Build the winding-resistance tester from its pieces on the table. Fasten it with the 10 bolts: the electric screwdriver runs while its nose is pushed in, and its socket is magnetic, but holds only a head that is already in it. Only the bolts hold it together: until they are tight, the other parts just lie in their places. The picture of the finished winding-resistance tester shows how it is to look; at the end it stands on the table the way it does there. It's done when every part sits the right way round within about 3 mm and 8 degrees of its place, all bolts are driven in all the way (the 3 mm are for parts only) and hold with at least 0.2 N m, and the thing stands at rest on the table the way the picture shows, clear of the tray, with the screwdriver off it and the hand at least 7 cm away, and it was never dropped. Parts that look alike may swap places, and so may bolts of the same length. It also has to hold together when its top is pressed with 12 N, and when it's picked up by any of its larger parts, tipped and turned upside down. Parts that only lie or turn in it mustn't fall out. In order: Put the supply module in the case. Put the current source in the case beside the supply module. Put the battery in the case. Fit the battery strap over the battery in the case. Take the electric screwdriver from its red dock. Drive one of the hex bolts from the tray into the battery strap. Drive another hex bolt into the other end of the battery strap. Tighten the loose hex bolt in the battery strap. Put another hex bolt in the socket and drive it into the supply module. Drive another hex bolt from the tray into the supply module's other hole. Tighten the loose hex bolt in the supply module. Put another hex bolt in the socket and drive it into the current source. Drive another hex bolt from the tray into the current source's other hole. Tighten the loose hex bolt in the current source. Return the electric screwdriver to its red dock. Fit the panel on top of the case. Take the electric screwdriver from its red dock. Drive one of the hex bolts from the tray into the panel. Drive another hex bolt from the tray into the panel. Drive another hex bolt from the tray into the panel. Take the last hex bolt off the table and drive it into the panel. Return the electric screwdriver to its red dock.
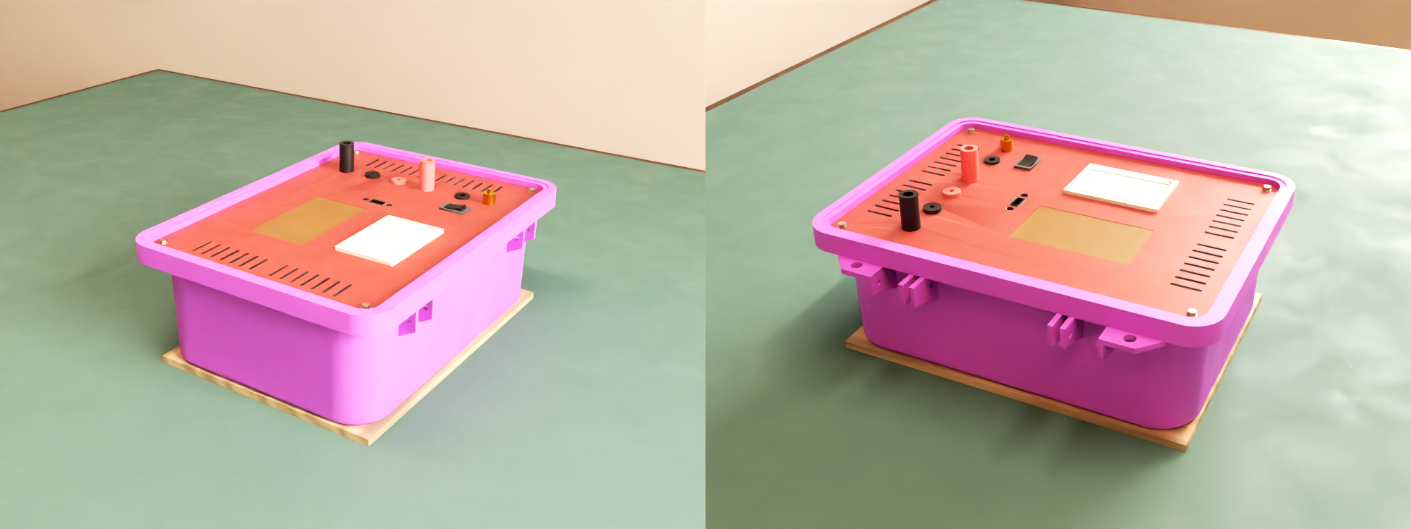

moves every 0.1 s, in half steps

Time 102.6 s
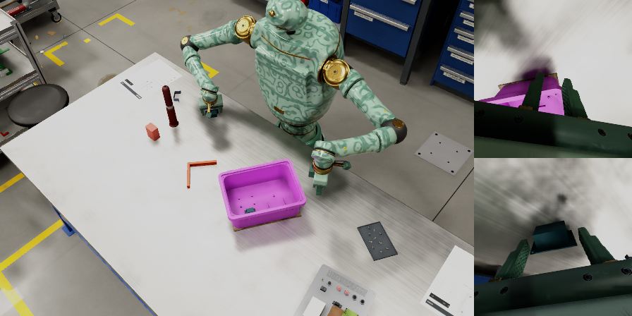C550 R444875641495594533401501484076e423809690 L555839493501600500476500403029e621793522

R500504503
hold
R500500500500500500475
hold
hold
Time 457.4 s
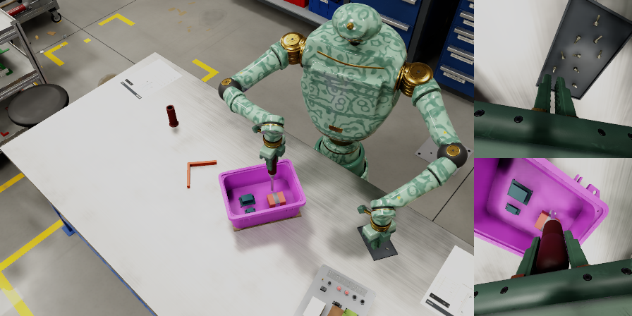C550 R512828517499600500554501584035e474783577 L605871451504599489592500540008e661788488

hold
hold
hold
hold
hold
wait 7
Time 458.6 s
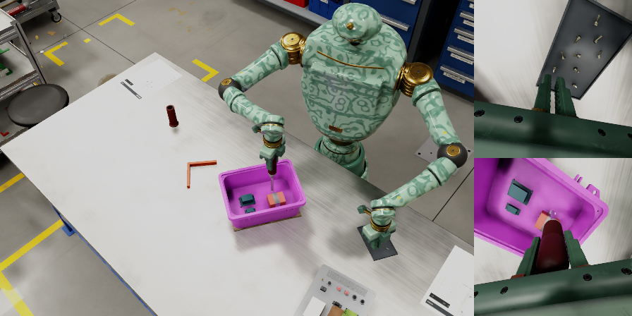C550 R512828517499600500554501584035e474783577 L605871451504599489592500540008e661788488

R504500499
R506502494
R507504493
R506504494
R504506499
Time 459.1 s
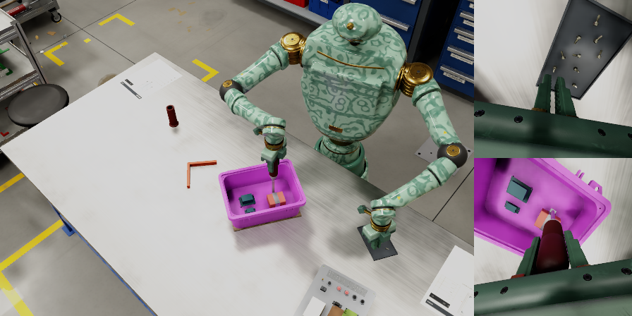C550 R514830515499600500554501584035e475784575 L605872451504599489592500540008e661788488

R503504500
R501502501
R500502500
hold
R503500500
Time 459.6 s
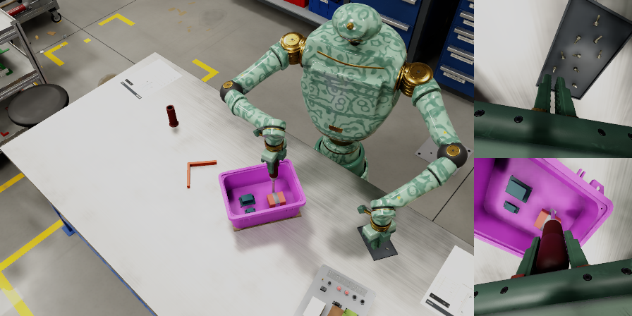C550 R514831515499600500554501584035e475785575 L605871451504599489592500540008e661788488

hold
hold
R500498500
R500500500
R501500501
R501500501
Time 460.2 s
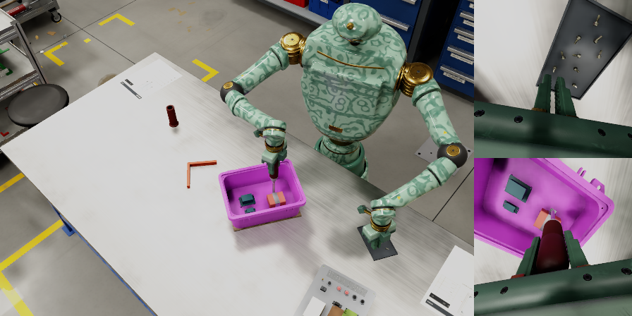C550 R514832515499600500554501584035e476786575 L605872451504599489592500540008e661788488

R503500503
hold
R501498501
R501500501
hold
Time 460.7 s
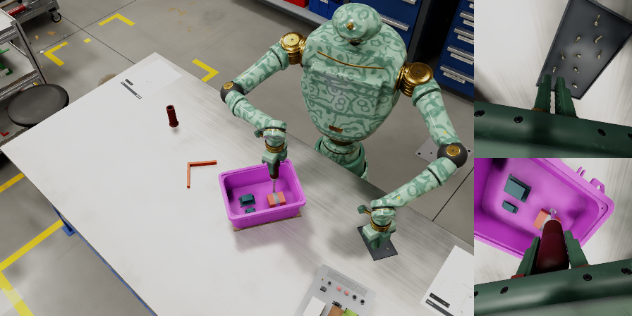C550 R514833515499600500554501584035e476786575 L605871451504599489592500540008e661788488

R501500501
hold
R501496501
hold
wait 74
R499498501 L500500500
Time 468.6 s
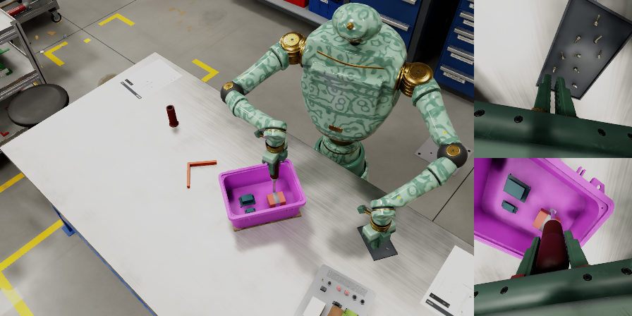C550 R514833515499600500554501584035e476787575 L605871451504599489592500540008e661788488

R497498497 L500504500
L499510501
R503498497 L500516503
R504498501 L501520501
R504498504 L503520500
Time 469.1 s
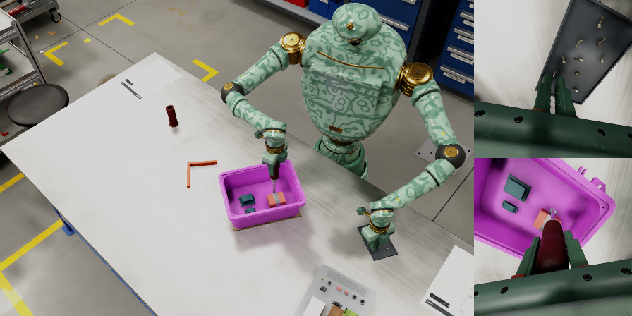C550 R514833515499600500554500584035e476786575 L605875451504599490592500540008e659790489

R503498506499500499500 L503516500
R498498507 L501512501
R497498506 L501508501
R497498503 L499504501
R499498499
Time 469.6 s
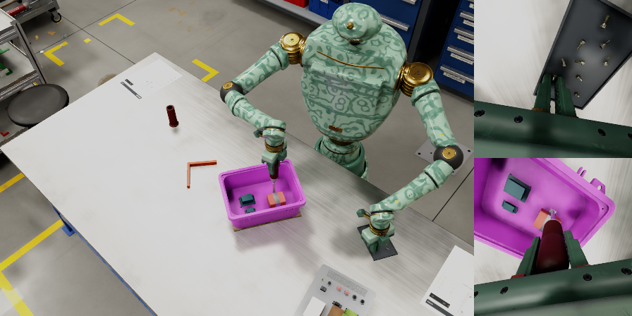C550 R514833515500600499554501584035e475787576 L605878450504599489592500540008e659791489

R500498494
R503498494 L500506503500500500492
R504498499
R504498501 L500500503
R503498503 L500490500
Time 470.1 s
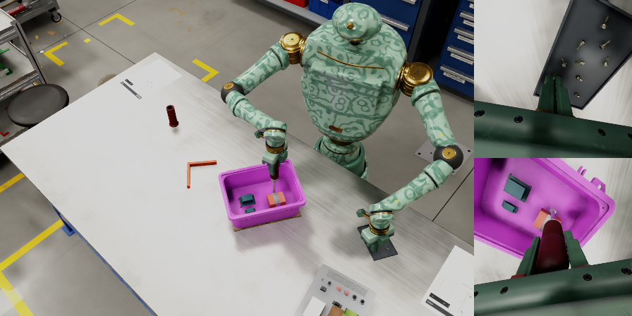C550 R514833515499600500554501584035e476787575 L605878451504599489592500540002e659791489

R501498504 L496474504501498504500
R500498503 L487456513505494511500
R499500501 L473448526512488519500
R500502500 L451450542519480529500
R500504500 L437462558528474537500
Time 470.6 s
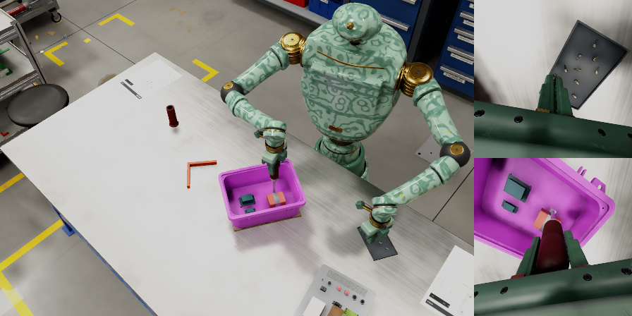C550 R514833515499600500554501584035e476787575 L599867456491600497587509548002e663787489

R501506501 L424472571535470544500
L415482579540468547500
R501504501 L412488582543470545500
R500504500 L411488581546472545500
L410486579549472542500
